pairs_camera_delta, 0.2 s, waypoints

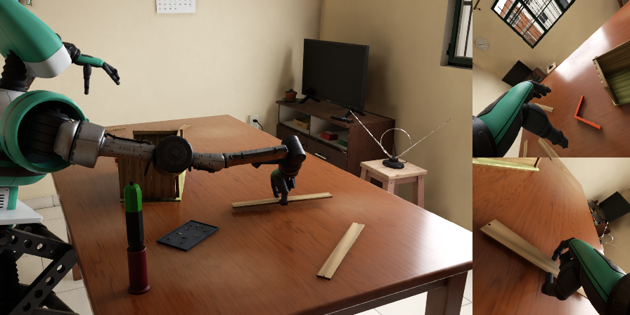R 133 136 1460, 7 95 31, -20 -29 94, 16, tips 17 26 107, 18 68 107, 6 45 62, -10 43 56, -22 42 51. L -495 -262 1784, 19 86 47, -89 35 -30, 96, tips 15 12 123, 21 -106 124, 4 -106 125, -13 -107 122, -28 -104 102. Base. Camera 582, 0 -95 -30

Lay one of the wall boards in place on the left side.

R: position x=-4 y=-29 z=-7 rotation rx=-0.5 ry=-0.5 rz=-0.1 grip=-15 thumb thumb_x=+1 thumb_y=+9 thumb_z=-3 index index_x=+1 index_y=-9 index_z=-4 middle middle_x=+0 middle_y=+0 middle_z=+0 ring ring_x=+0 ring_y=+0 ring_z=+0 little little_x=+1 little_y=-1 little_z=+0 | L: position x=-1 y=+0 z=+0 | base forward=+0 left=+0 turn_left=+0.0
